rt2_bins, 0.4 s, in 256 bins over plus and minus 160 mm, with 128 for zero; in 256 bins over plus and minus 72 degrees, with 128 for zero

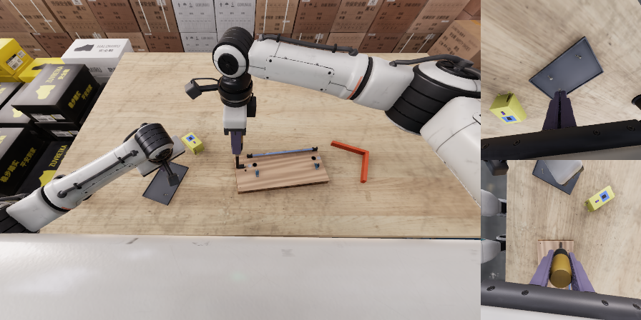R 457 16 162, 0 0 -100, 100 0 0, 34. L 448 265 38, 26 30 -92, -67 74 5, 2. Base. Camera 138 1 599, 52 1 -86, 1 -100 0

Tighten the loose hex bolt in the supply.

0 128 128 128 128 128 128 207 101 100 147 134 137 74 249 128 128 128
